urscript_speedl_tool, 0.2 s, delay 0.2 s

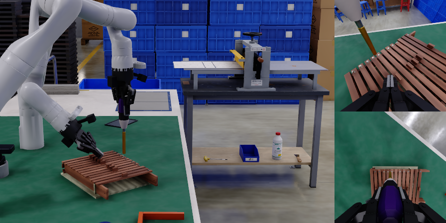R -153 430 1767, 1 100 1, 59 0 -81, 34. L -248 582 1724, 72 70 1, -7 8 -99, 0. Camera 669, 0 24 97, 100 0 0

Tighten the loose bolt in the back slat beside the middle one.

speedl(in_tool([0.000, 0.000, 0.000, 0.00, 0.00, 0.00]), a=5) # right
rq_move(184) # right
speedl(in_tool([0.000, 0.000, 0.000, 0.00, 0.00, 0.00]), a=5) # left
rq_move(254) # left
